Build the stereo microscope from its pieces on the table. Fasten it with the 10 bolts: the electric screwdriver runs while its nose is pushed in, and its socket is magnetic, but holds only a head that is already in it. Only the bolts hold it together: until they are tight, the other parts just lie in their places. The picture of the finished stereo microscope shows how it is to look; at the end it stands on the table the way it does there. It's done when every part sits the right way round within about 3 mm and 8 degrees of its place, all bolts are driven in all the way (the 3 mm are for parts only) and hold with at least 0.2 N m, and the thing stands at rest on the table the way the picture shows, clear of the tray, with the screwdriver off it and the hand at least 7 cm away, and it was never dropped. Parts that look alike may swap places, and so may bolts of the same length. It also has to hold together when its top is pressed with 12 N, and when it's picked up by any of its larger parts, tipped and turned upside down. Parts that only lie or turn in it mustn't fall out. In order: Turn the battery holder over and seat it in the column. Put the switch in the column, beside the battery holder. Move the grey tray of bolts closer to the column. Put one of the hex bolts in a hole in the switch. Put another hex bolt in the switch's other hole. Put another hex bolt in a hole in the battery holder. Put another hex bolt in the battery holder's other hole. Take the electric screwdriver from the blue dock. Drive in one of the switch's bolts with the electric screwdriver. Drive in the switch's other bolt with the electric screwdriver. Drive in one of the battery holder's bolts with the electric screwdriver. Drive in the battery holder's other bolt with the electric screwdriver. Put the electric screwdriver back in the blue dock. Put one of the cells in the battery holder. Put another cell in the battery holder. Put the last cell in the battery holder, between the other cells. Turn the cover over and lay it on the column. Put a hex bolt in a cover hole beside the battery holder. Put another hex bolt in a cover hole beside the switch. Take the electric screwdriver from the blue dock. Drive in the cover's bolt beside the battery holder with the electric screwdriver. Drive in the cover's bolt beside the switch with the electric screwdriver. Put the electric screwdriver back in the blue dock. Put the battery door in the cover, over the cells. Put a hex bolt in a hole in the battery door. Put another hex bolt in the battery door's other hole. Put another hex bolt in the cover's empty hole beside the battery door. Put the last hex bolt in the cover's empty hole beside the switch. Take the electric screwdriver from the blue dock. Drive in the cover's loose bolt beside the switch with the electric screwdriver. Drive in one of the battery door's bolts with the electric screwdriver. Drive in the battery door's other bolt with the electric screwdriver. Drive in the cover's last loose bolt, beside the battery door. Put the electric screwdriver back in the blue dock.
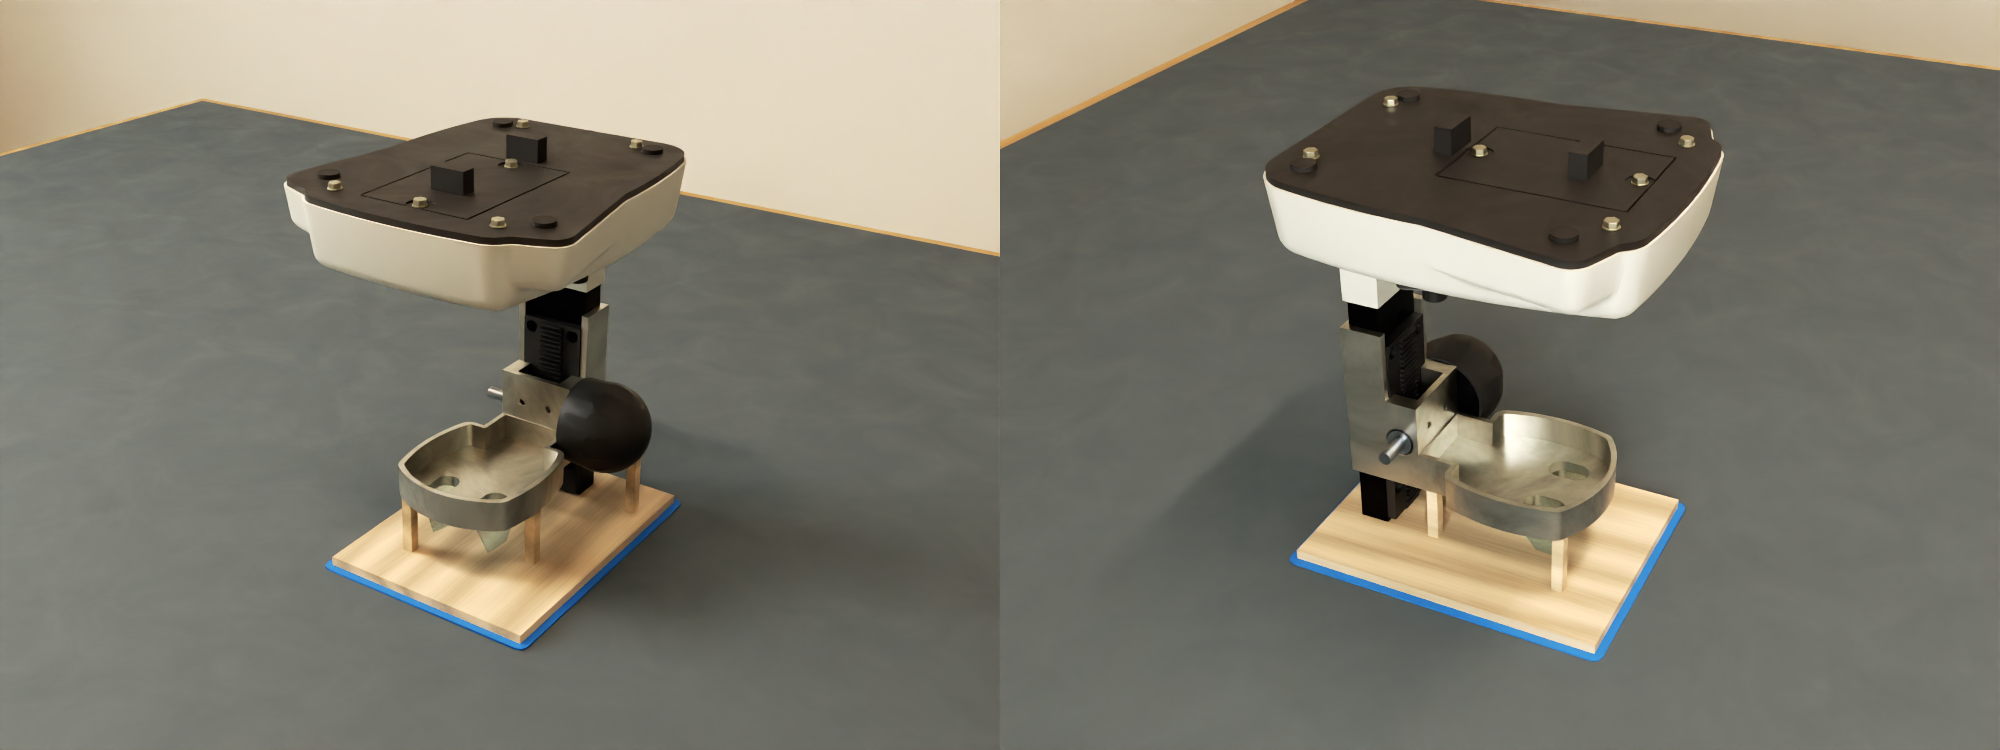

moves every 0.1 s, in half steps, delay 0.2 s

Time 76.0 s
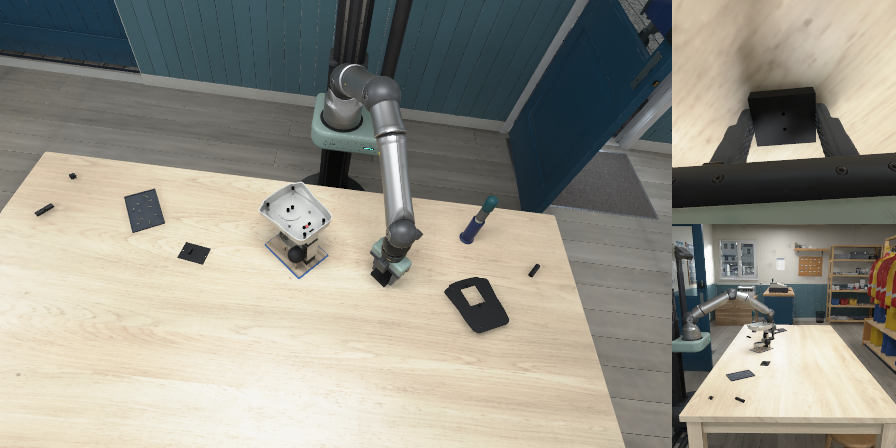C555 R560755382501600502570501428056e543655460

R501494518
R503498524
R502506527
R502508522
R501510513
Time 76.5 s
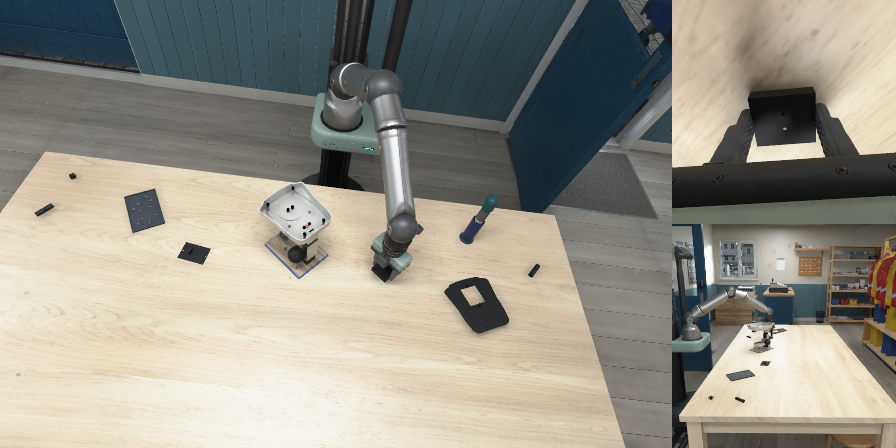C555 R560753385501600502570501428056e544651463

R500510504
R500508500
R499506498
hold
hold
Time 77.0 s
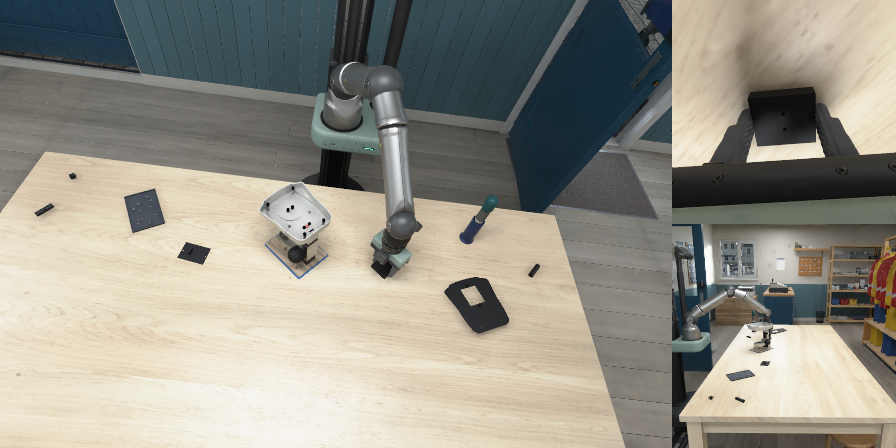C555 R560756389501600502570501428056e544650464

hold
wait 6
R500500500500500500515
hold
hold
hold
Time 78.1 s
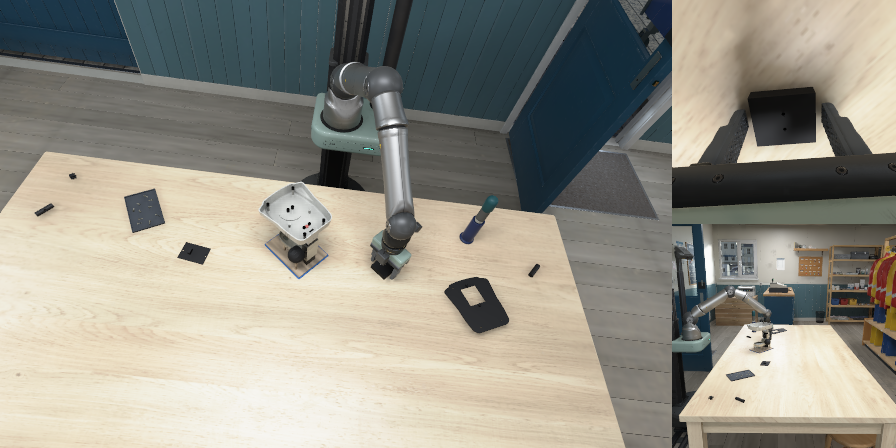C555 R560756388501600502570501428071e544650463

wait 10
R500498500
R500492500
R500484500
R500478500
R500474500
R500472500500500500504
R501474502
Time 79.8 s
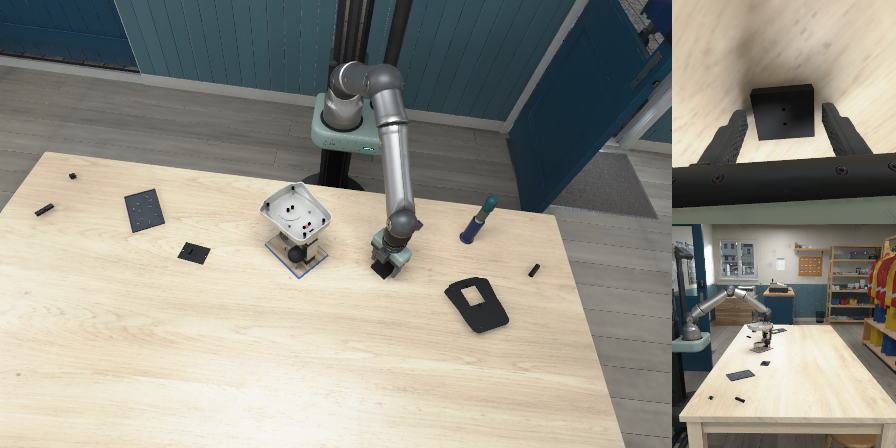C555 R560753388501600502570501428071e544649464

R500478500500500500497
R500486500
R500494500
hold
hold
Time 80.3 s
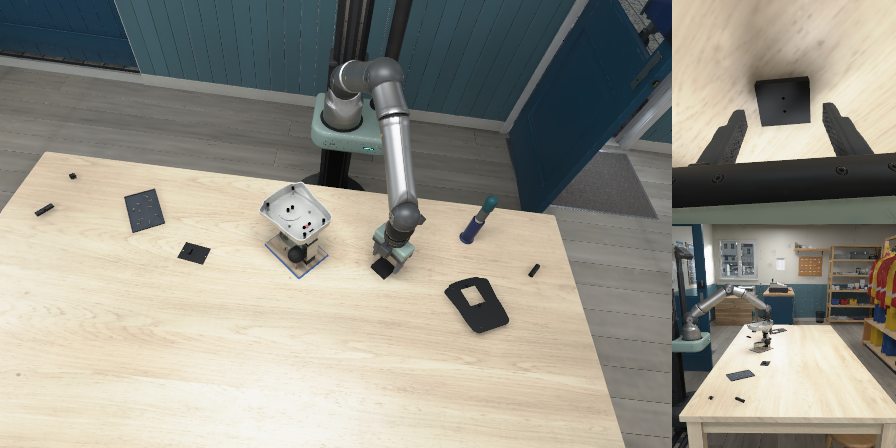C555 R560747389501600501570500428072e543646466

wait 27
R500502500498500504500
R500504500493500509500
R500508500483500519500
R499514498472500528500
R500514500467500534500
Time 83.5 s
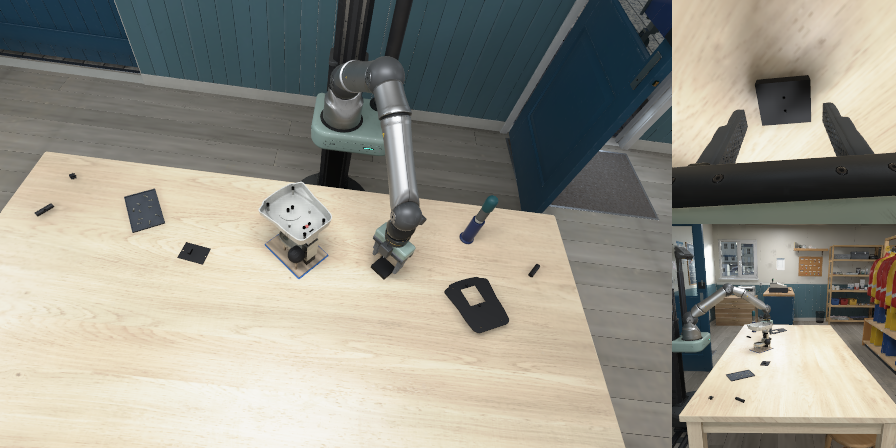C555 R560747388496600498570501428072e548645468

R500514500466500537500
R503514501467500538500
R503512501467500538500
R502510499466500537500
R502510499470498532500
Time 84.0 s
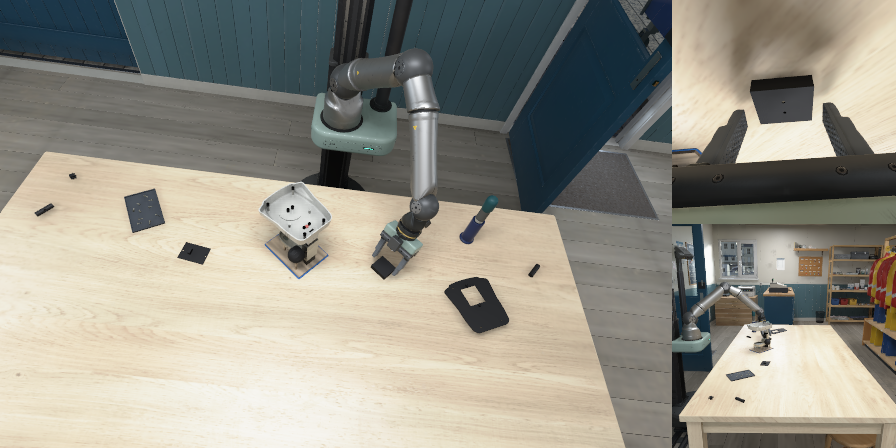C555 R560752389468590472569502428072e567645477

R503510501480498521500
R501510502490500511500
R500508500
R500504500498500501500
R500502500
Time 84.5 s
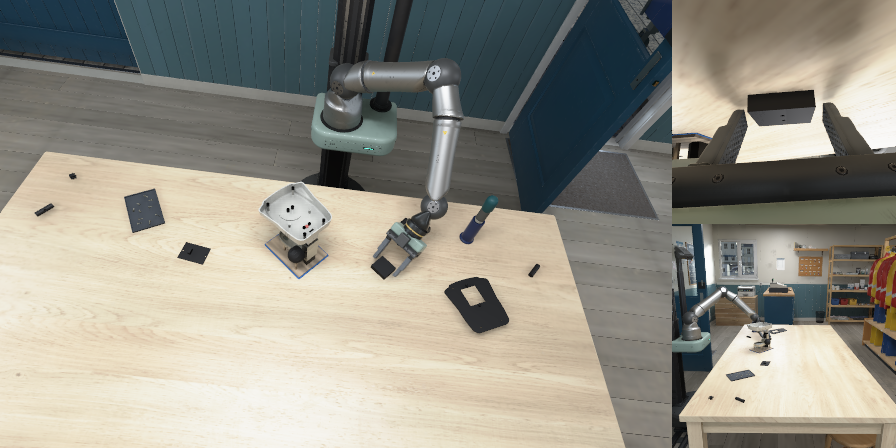C555 R561755389449573453569502428072e589655486

R500502500500500500460
R500500500500500500460
R500500500500500500460
R500500500500500500490
R500500500500500500490
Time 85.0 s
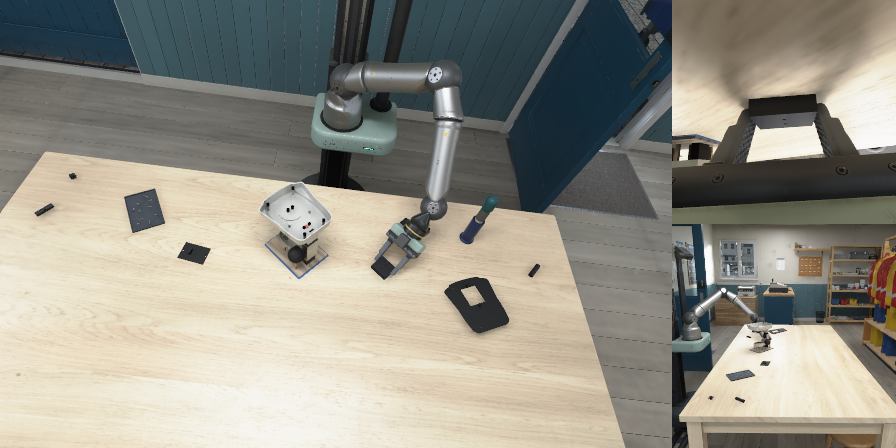C555 R561755389449572453569502428056e590656487

R500500500500500500490
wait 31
R500498500
R500492500508500493500
R498488501518500483500
R496486500528502469500
R499486498538500459500
R499486498546500452500
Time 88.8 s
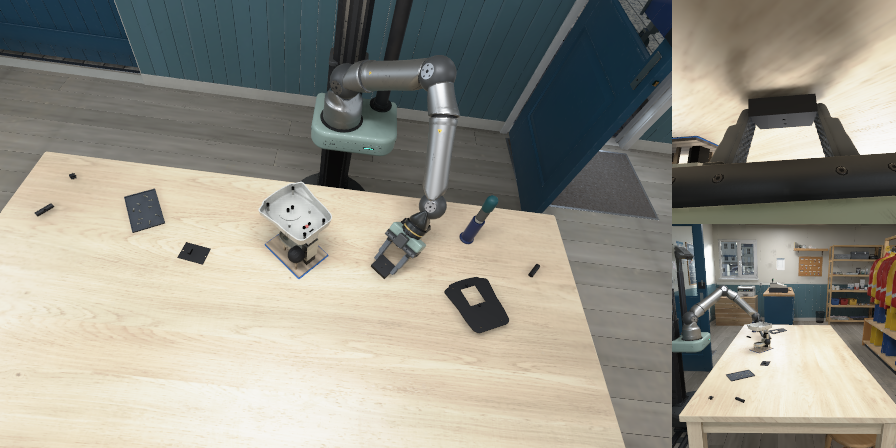C555 R560754389456580460569502428056e583652484

R499486498548500448500
R501488497547500446500
R499490498547500446500
R500494500548500448500
R502496499548500448500
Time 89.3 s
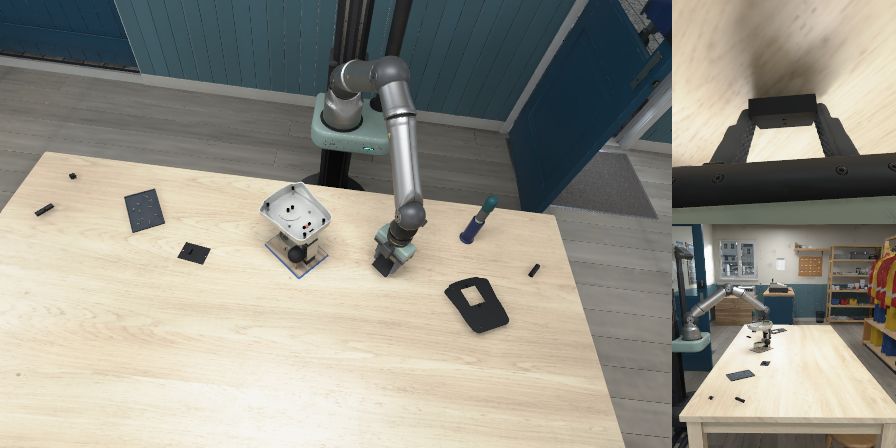C555 R560750388497600499570502428056e548646468

R502500499548500448500
R500502500546500449500
R498504501541500455500
R498508501532500464500
R498512501520500479500
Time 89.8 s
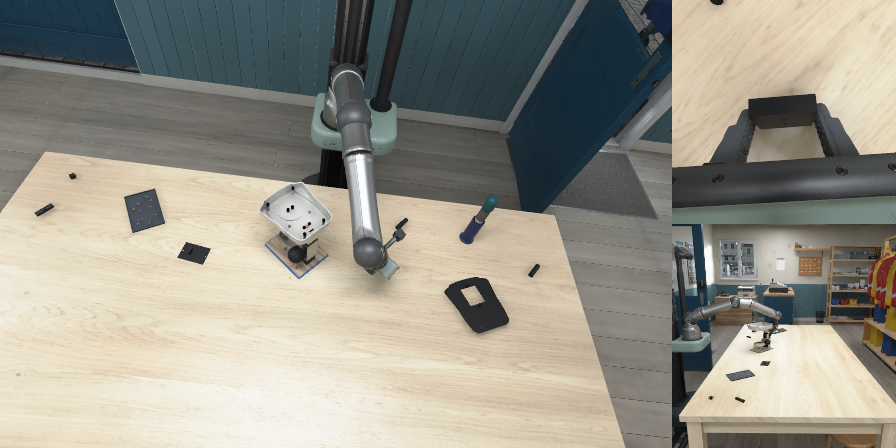C555 R560748388544579543570500429056e525677450

R499512503508500490500
R501508502503500498500
R500506500502500499516
hold
hold
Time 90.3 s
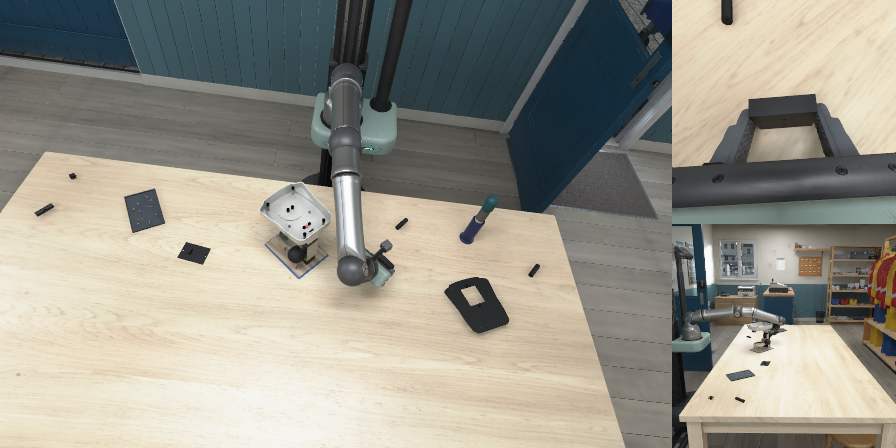C555 R559750388552569550570499429056e524689447

hold
hold
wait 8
R500500500499500503500
R501500502498500504500
R503500501488500512500
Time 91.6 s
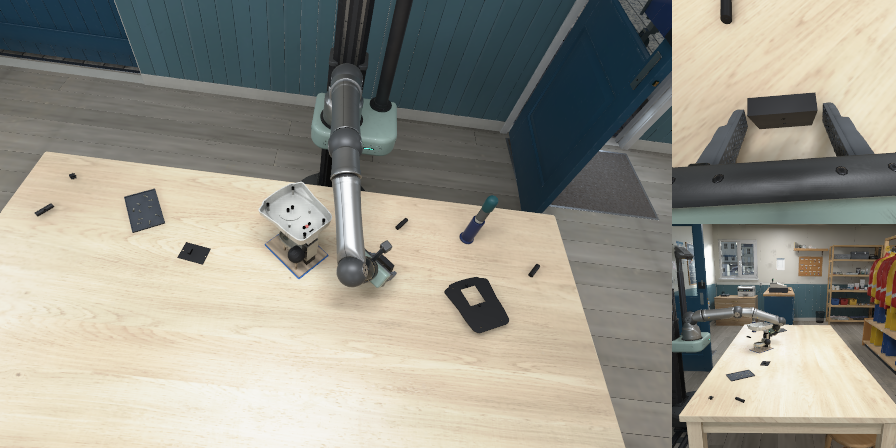C555 R559751388551570550570500429072e524689447

R502498499478500522500
R503496501468500536500
R500498500459500545500
R498496501452500549500
R500498500452500552500
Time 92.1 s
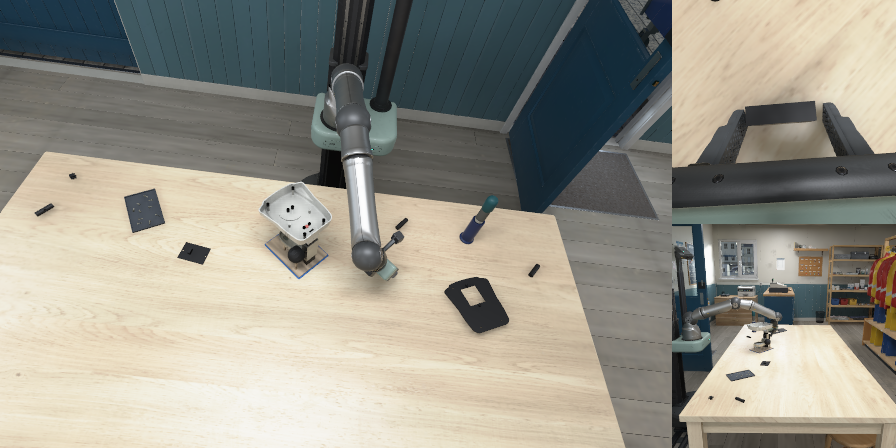C555 R560751388535587535570500429072e527672451

R500496500450500553500
R500498500450500553500
R500498500450500553500
R502502499451500555500
R502500499454500551500
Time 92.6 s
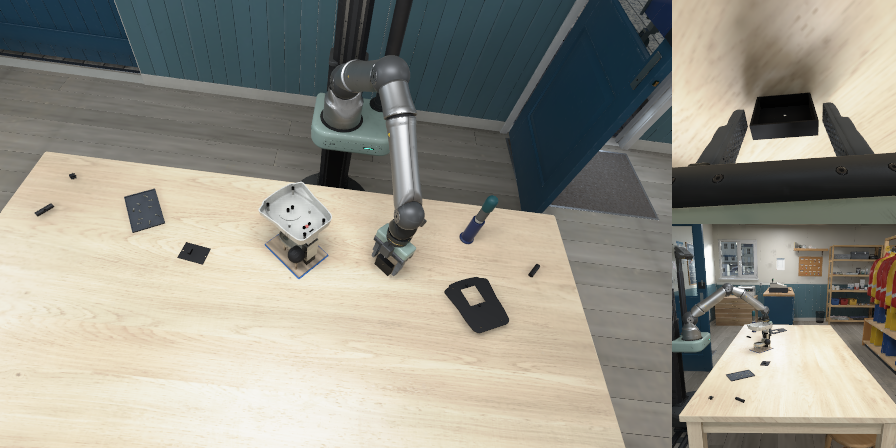C555 R560750389488599490570501429072e548645468

R502500499456500547500
R502498499464500538500e615546553
R504496500476500526500
R499498498488502514500
R502502499
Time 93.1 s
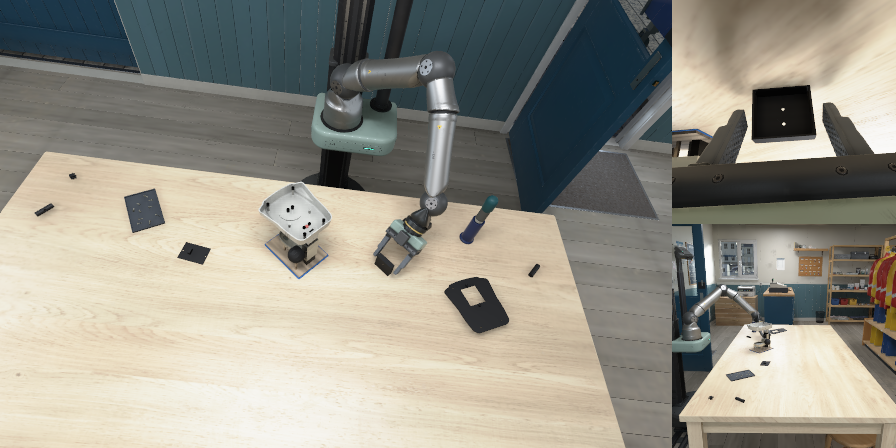C555 R560751389452576455570502428072e582649485

hold
R500500500498500501500
hold
hold
hold
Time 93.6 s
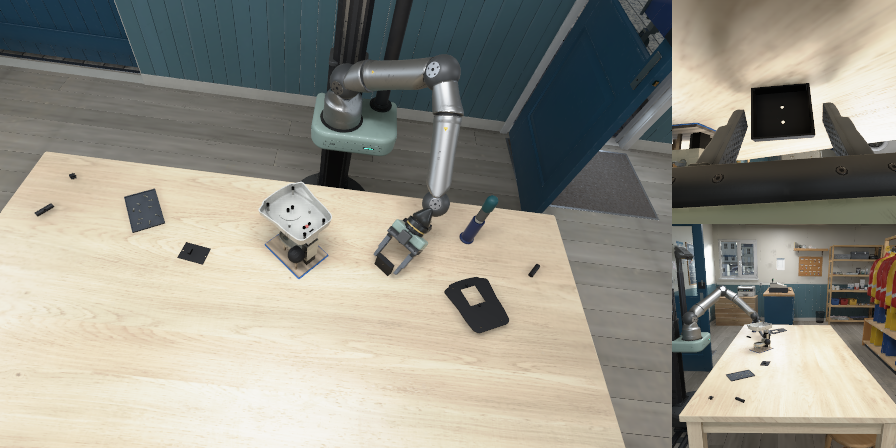C555 R561750389449572453569502428072e588653487

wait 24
R499502503
R499504503
hold
R500502500
R500500500500500500460
R500500500500500500460
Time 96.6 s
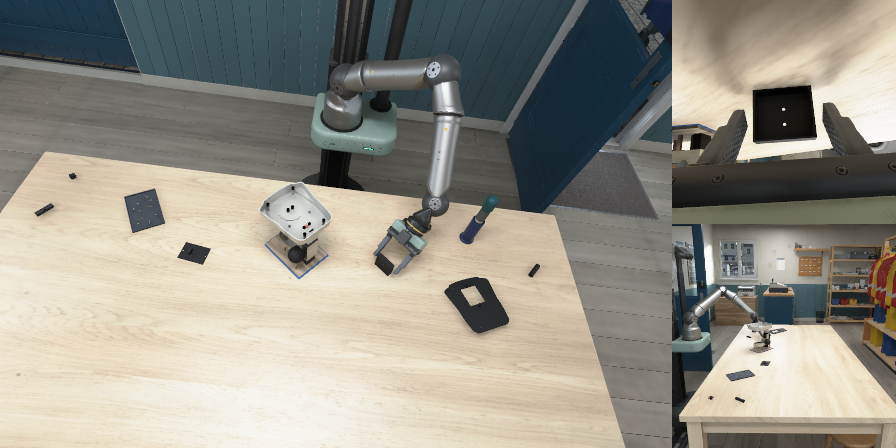C555 R560751389449572453569502428072e588653487

R500500500500500500460
R500502500500500500490
R500500500500500500490
R500500500500500500490
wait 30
R500492500
R500480500e496476498
R500466500e498462497
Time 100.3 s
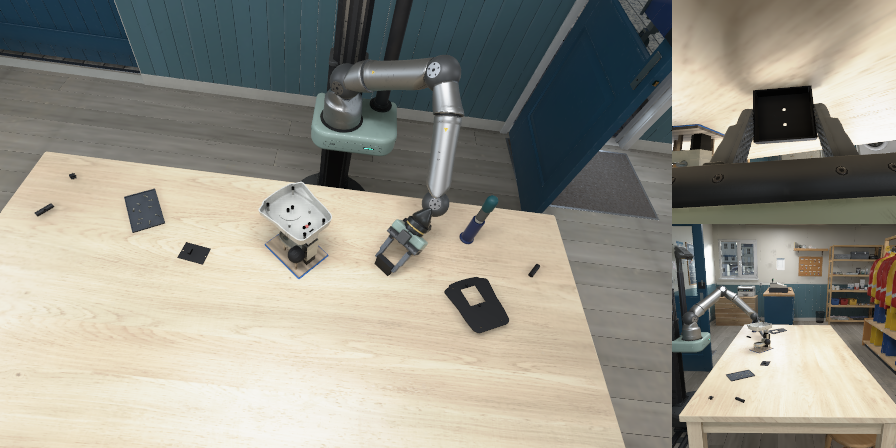C555 R560751389449572453569502428055e588653487

R498456501e501454497
R498450501e502448499
R500442500e502440499
R500436500e503434498
R500434500e507428496
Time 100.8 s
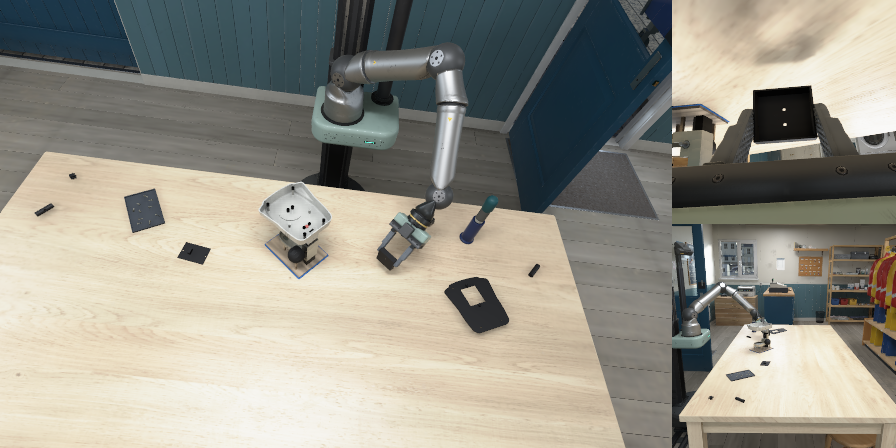C555 R560739389449572453569502428055e587640488

R500432500e508426493
R500434500e513424490
R499440498e516426488
R500448500e519430484
R500458500e520436483
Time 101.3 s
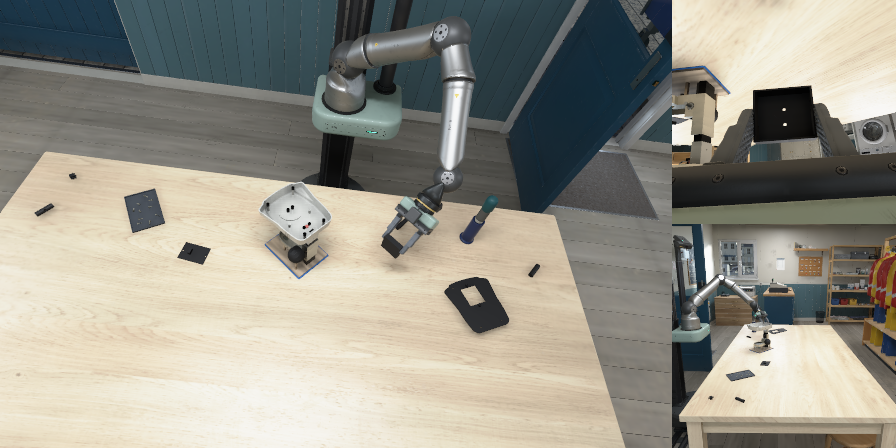C555 R560721389449572453569502428055e585624489

R500468500e520446483
R500480500e520458483
R502492499e517472485
Re514486489
hold
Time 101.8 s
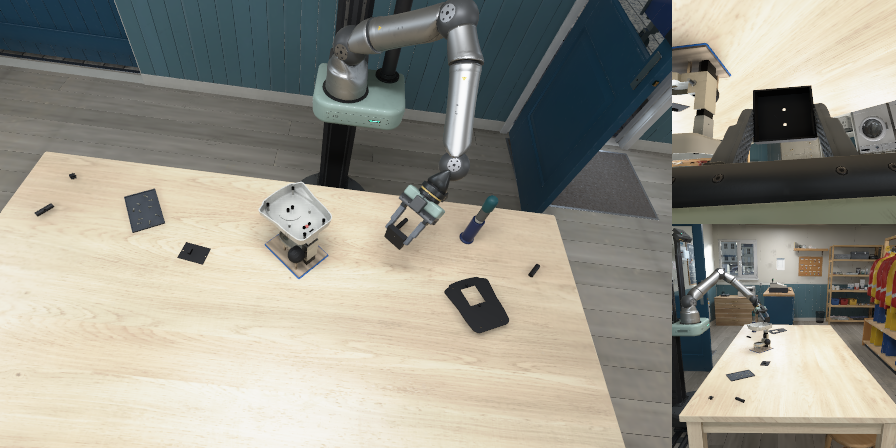C555 R560712389449572453569502428055e586615489

R498500501
hold
hold
hold
hold
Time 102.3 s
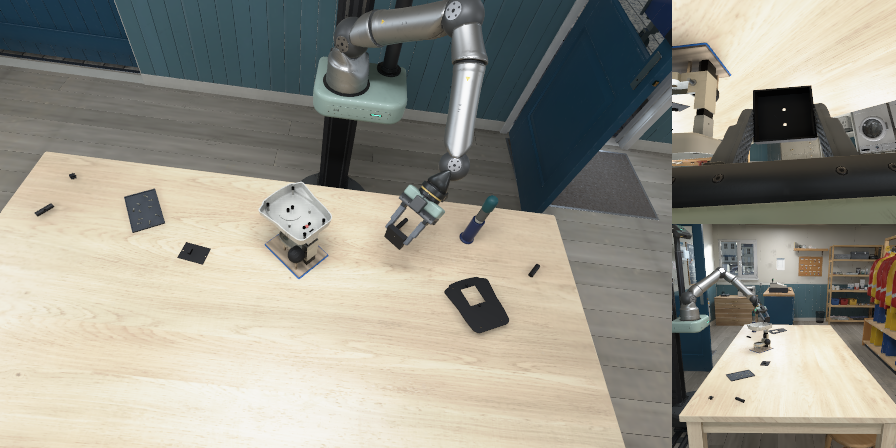C555 R560712389449572453569502428055e588613487

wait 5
R500498500
R500496500503496501500
R498486501509490507500
R496470500516478516500
R491456501525466522500
R481444504531458528500
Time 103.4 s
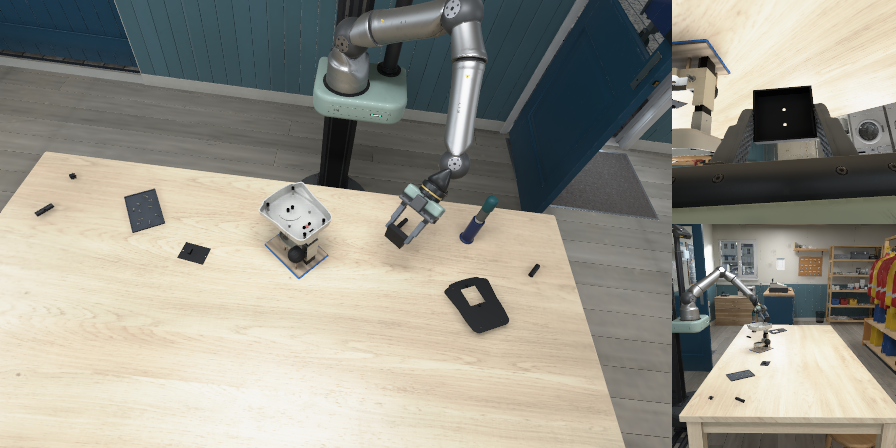C555 R560710389449572453572505430055e586612487

R472440507535454531500
R464444510536452532500
R456452512537450534500
R448462515537450534500
R444470515534452533500
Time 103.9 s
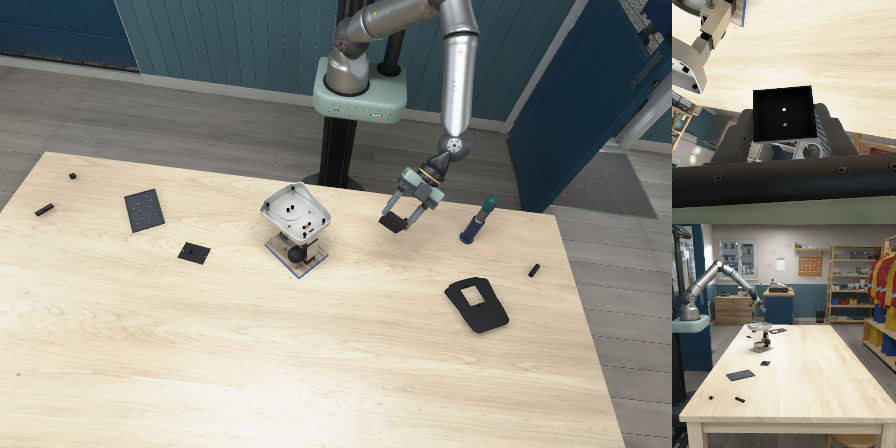C555 R554696391448572453586542470055e574599489

R439480515534452533500
R438488516536452532500
R434492518536452532500
R433496517534450533500
R435502516534450533500
